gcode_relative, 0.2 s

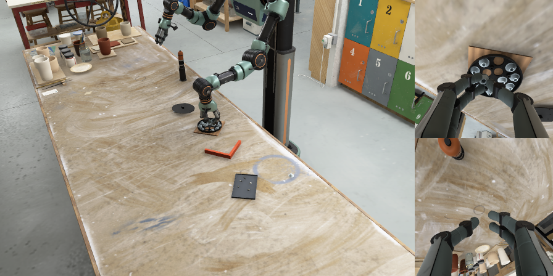R 503 -359 255, 36 -10 -93, 74 64 22, 16, tips 0 -17 146, 12 16 147, -12 16 147. L 518 322 58, -24 -18 -95, 76 -64 -7, 4, tips 0 13 146, 12 -11 147, -12 -5 146. Base. Camera 1237 1830 1108, -34 -75 -57, -89 45 -6

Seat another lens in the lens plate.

T1 G91 G1 X0.0 Y0.0 Z0.0 A0.0 B0.0 C0.0 S16.7
T2 G91 G1 X0.9 Y1.2 Z-3.1 A0.0 B0.0 C0.0 S0.0
